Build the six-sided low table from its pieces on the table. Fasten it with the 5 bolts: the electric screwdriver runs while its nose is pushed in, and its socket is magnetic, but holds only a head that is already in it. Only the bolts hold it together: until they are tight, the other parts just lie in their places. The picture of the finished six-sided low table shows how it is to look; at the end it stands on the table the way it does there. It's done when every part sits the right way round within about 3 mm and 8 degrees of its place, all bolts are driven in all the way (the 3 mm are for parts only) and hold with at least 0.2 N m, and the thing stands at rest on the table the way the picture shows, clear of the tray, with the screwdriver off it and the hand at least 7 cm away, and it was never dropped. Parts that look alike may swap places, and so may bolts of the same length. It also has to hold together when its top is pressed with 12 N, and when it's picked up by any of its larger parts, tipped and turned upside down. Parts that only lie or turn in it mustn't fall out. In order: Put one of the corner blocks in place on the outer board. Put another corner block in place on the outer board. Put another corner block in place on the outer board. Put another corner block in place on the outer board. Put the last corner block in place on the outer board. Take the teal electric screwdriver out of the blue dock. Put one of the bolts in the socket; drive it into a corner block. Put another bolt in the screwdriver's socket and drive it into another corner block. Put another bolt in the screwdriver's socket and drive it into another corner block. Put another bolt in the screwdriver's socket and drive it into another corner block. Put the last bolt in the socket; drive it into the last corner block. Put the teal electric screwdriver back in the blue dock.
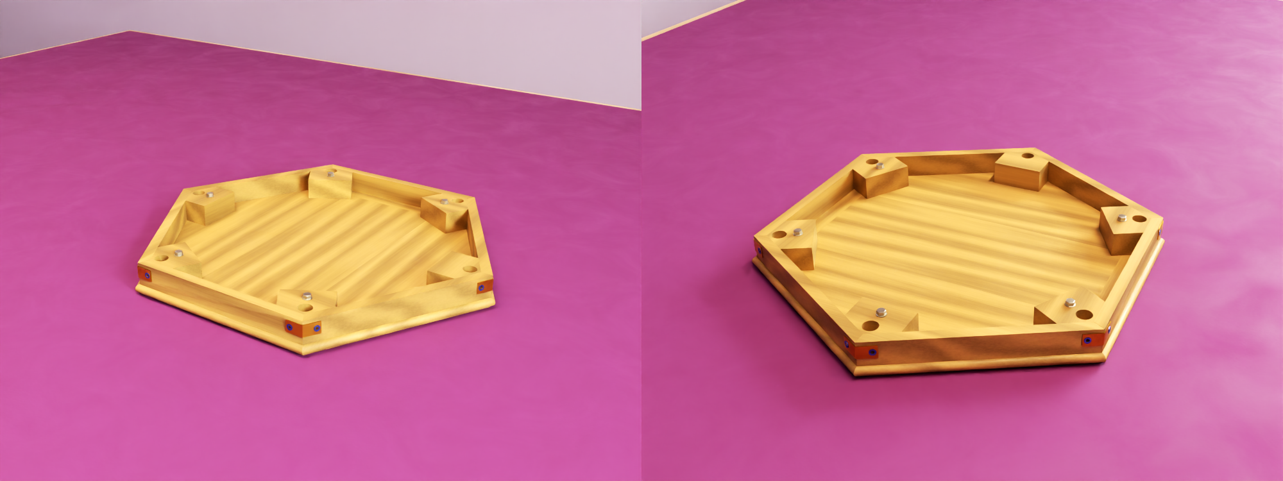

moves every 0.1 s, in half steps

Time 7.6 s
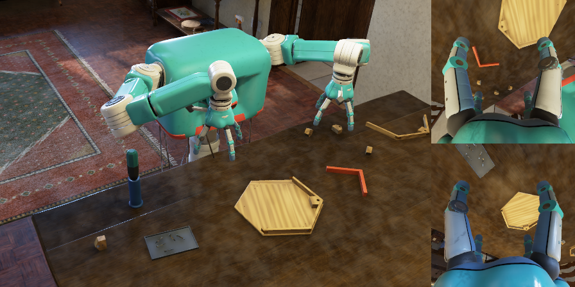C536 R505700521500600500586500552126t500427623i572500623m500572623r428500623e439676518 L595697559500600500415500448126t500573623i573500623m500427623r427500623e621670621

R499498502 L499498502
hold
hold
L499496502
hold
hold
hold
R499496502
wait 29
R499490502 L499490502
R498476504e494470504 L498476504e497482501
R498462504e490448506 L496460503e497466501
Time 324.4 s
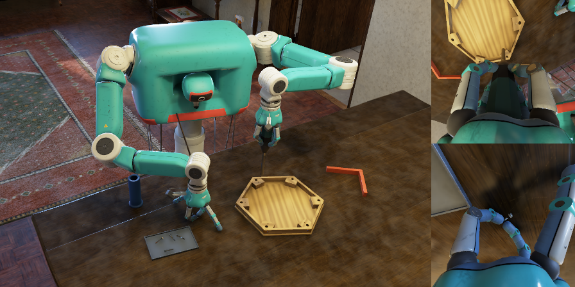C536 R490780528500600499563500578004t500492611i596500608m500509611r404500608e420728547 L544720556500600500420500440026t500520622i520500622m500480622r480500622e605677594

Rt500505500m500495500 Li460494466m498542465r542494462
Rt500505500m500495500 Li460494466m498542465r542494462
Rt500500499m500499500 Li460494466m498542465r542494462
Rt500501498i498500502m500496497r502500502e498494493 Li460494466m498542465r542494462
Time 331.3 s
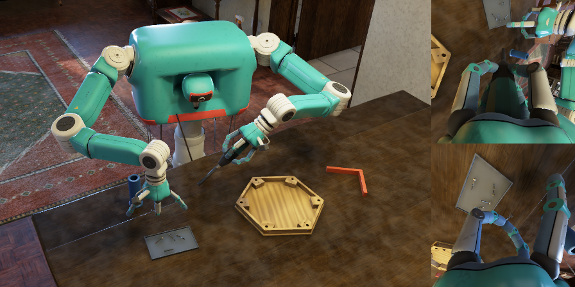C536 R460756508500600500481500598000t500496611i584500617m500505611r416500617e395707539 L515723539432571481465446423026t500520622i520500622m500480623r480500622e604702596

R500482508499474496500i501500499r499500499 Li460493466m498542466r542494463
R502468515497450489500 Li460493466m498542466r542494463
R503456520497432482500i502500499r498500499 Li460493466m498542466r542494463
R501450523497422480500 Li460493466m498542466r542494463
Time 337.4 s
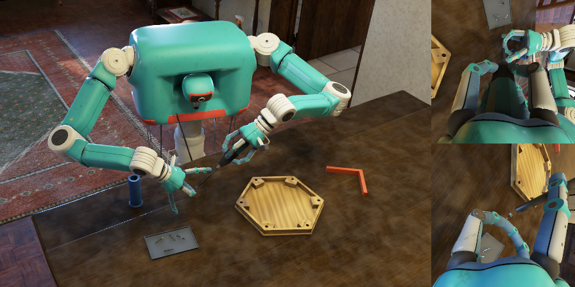C536 R487754530568570520543484411000t500498609i586500616m500504611r414500616e386725551 L515724539432571481465446423026t500520622i520500622m500480623r480500622e604703596

Li460493466m498542466r542494463
Li460493466m498542466r542494463
Li460493466m498542466r542494463
Li460493466m498542466r542494463
Li460493466m498542466r542494463
Li460493466m498542466r542494463
Li460493466m498542466r542494463
Li460493466m498542466r542494463
Li460493466m498542466r542494463
Li460493466m498542466r542494463
Li460493466m498542466r542494463
Li460493466m498542466r542494463
Li460493466m498542466r542494463
Li460493466m498542466r542494463
Li460493466m498542466r542494463
Li460493466m498542466r542494463
Li460493466m498542466r542494463
Li460493466m498542466r542494463
Li460493466m498542466r542494463
Li460493466m498542466r542494463
Li460493466m498542466r542494463
Li460493466m498542466r542494463
Li460493466m498542466r542494463
Li460493466m498542466r542494463
Li460493466m498542466r542494463
Li460493466m498542466r542494463
Li460493466m498542466r542494463
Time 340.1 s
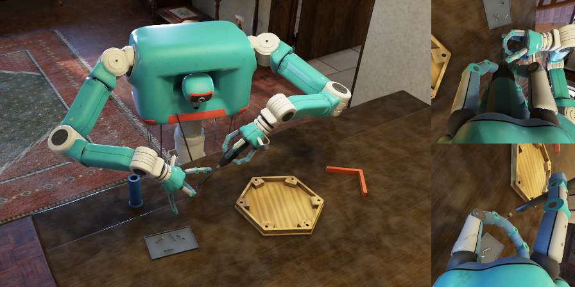C536 R487754530568570520543484411000t500498609i586500616m500504611r414500616e386725551 L515724539432571481465446423026t500520622i520500622m500480622r480500622e604703596

Lt500475483i460493466m498542466r542494463
Li460493466m498542466r542494463
Li460493466m498542466r542494463
Li460493466m498542466r542494463
Li460493466m498542466r542494463
Li460493466m498542466r542494463
Li460493466m498542466r542494463
Li460493466m498542466r542494463
Li460493466m498542466r542494463
Li460493466m498542466r542494463
Li460493466m498542466r542494463
Li460493466m498542466r542494463
Li460493466m498542466r542494463
Li460493466m498542466r542494463
Li460493466m498542466r542494463
Li460493466m498542466r542494463
Li460493466m498542466r542494463
Li460493466m498542466r542494463
Li460493466m498542466r542494463
Li460493466m498542466r542494463
Li460493466m498542466r542494463
Li460493466m498542466r542494463
Li460493466m498542466r542494463
Li460493466m498542466r542494463
Li460493466m498542466r542494463
Li460493466m498542466r542494463
Li460493466m498542466r542494463
Li460493466m498542466r542494463
Li460493466m498542466r542494463
Li460493466m498542466r542494463
Li460493466m498542466r542494463
Li460493466m498542466r542494463
Li460493466m498542466r542494463
Li460493466m498542466r542494463
Li460493466m498542466r542494463
Li460493466m498542466r542494463
Li460493466m498542466r542494463
Li460493466m498542466r542494463
Li460493466m498542466r542494463
Li460493466m498542466r542494463
Li460493466m498542466r542494463
Li460493466m498542466r542494463
Li460493466m498542466r542494463
Li460493466m498542466r542494463
Li460493466m498542466r542494463
Li460493466m498542466r542493463
Li460493466m498542466r542493463
Li460493466m498542466r542493463
Li460493466m498542466r542493463
Li460493466m498542466r542493463
Li460493466m498542466r542493463
Li460493466m498542466r542493463
Li460493466m498542466r542493463
Li460493466m498542466r542493463
Li460493466m498542466r542493463
Li460493466m498542466r542493463
Li460493466m498542466r542493463
